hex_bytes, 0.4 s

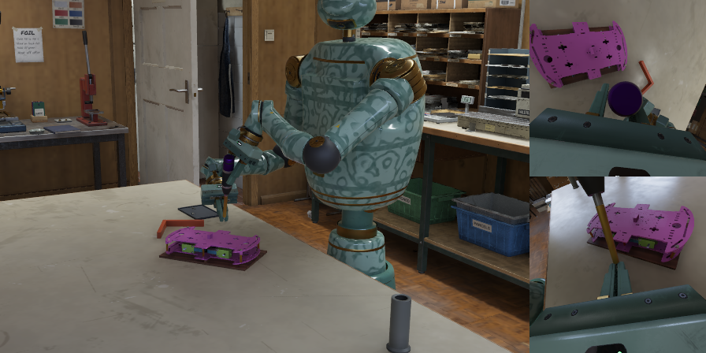R -120 561 1872, 19 51 -84, -97 0 -23, 3. L -106 420 1798, -49 87 2, -61 -36 70, 32. Base. Camera 626, 0 23 97, 100 -1 0

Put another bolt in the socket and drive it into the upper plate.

7FB8008047F97ED7FDD988047FE7F4800800800FFF800800800
